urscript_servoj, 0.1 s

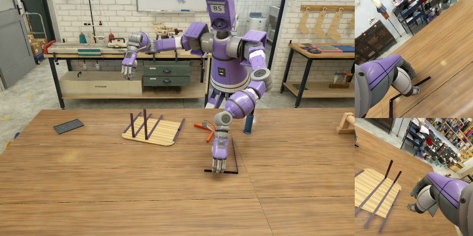R joints 83 67 -36 103 73 -78 12, 540 -330 1039, 0 0 -100, 97 26 0, 21, tips 15 29 124, 21 65 125, 4 65 125, -12 66 122. L joints 105 33 -108 56 56 -44 77, 690 295 792, 3 -4 -100, -88 -48 0, 30, tips 15 -25 125, 21 -69 125, 4 -69 126, -13 -70 121. Torso joints 415. Base. Camera 1501 625 1547, -72 -48 -50, -56 83 2
servoj([1.4516, 1.1609, -0.6207, 1.7991, 1.2820, -1.3662, 0.2142]) # right
rq_move(199) # right
set_thumb([0.015, 0.029, 0.124]) # right
set_index([0.021, 0.065, 0.125]) # right
set_middle([0.004, 0.065, 0.125]) # right
set_ring([-0.012, 0.066, 0.122]) # right
servoj([1.8327, 0.5786, -1.8808, 0.9713, 0.9699, -0.7751, 1.3418]) # left
rq_move(176) # left
set_thumb([0.015, -0.025, 0.125]) # left
set_index([0.021, -0.069, 0.125]) # left
set_middle([0.004, -0.069, 0.126]) # left
set_ring([-0.013, -0.070, 0.121]) # left
set_torso([0.415])
set_base([0.000, 0.000, 0.0000])

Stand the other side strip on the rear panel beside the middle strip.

servoj([1.8007, 0.5571, -1.8761, 0.9311, 0.9546, -0.7504, 1.3505]) # left
rq_move(175) # left
set_thumb([0.015, -0.024, 0.125]) # left
set_index([0.021, -0.069, 0.126]) # left
set_base([0.000, 0.000, 0.0001])
